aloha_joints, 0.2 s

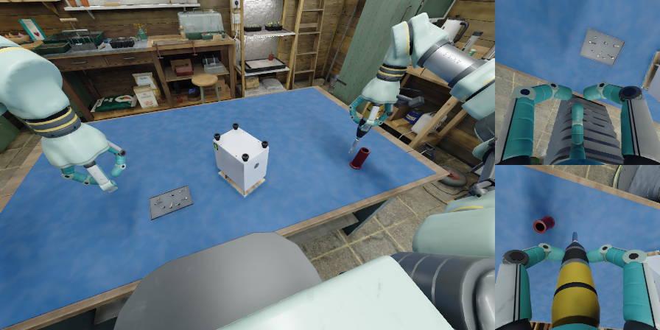R joints 111 72 -96 79 -136 137 62, 439 -549 239, -5 2 -100, 26 96 0, 31, tips 0 -28 134, 20 11 133, -17 8 131. L joints 105 43 -87 111 -117 123 -9, 443 199 245, -1 1 -100, 81 -58 -1, 21, tips 0 18 133, 16 -9 133, -16 -9 132. Torso joints 293. Base. Head -19 47. Camera 102 -28 568, 65 -22 -73, -32 -95 0
[1.835, 0.754, -1.516, 1.946, -2.049, 2.144, -0.149, 0.14, 0.000, 0.018, 0.133, 0.016, -0.009, 0.133, -0.016, -0.009, 0.132, 1.933, 1.252, -1.677, 1.372, -2.375, 2.386, 1.073, 0.22, 0.000, -0.028, 0.134, 0.020, 0.011, 0.133, -0.017, 0.008, 0.131, 0.293, 0.000, 0.000, 0.000, -0.328, 0.814]

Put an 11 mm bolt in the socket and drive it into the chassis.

[1.804, 0.734, -1.585, 1.941, -2.055, 2.037, -0.477, 0.13, 0.000, 0.019, 0.133, 0.015, -0.009, 0.133, -0.016, -0.008, 0.132, 1.937, 1.252, -1.678, 1.373, -2.376, 2.391, 1.070, 0.11, 0.000, -0.014, 0.127, -0.001, -0.001, 0.116, 0.001, -0.002, 0.116, 0.293, 0.000, 0.000, 0.000, -0.325, 0.814]
